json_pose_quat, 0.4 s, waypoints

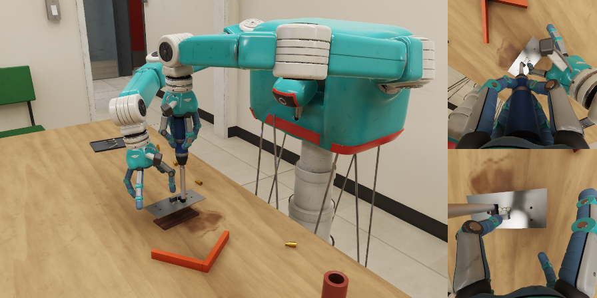R 513 -55 831, -17 15 -97, 73 -64 -22, 86, tips 0 -49 123, 96 0 108, 0 50 123, -96 0 108. L 456 -8 966, 0 -1 -100, 100 0 0, 23, tips 0 17 123, 19 0 122, 0 -20 122, -18 0 123. Base. Camera 860 783 1315, -51 -77 -38, -83 55 1
{"right": {"position": [0.513, -0.055, 0.831], "rotation": [0.103, -0.905, -0.410, 0.045], "gripper": 0.086, "thumb": [0.000, -0.049, 0.123], "index": [0.096, 0.000, 0.108], "middle": [0.000, 0.050, 0.123], "ring": [-0.096, 0.000, 0.108]}, "left": {"position": [0.456, -0.008, 0.966], "rotation": [0.007, 0.708, 0.706, -0.004], "gripper": 0.023, "thumb": [0.000, 0.017, 0.123], "index": [0.019, 0.000, 0.122], "middle": [0.000, -0.020, 0.122], "ring": [-0.018, 0.000, 0.123]}, "base": [0.000, 0.000, 0.000]}

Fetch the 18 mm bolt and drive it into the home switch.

{"right": {"position": [0.514, -0.055, 0.829], "rotation": [0.104, -0.905, -0.410, 0.046], "middle": [0.000, 0.049, 0.123]}, "left": {"position": [0.456, -0.008, 0.965], "rotation": [0.005, 0.710, 0.704, -0.005], "gripper": 0.009, "thumb": [0.000, -0.014, 0.100], "index": [-0.021, 0.000, 0.088], "middle": [0.000, 0.020, 0.089], "ring": [0.023, 0.000, 0.087]}, "base": [0.000, 0.000, 0.001]}
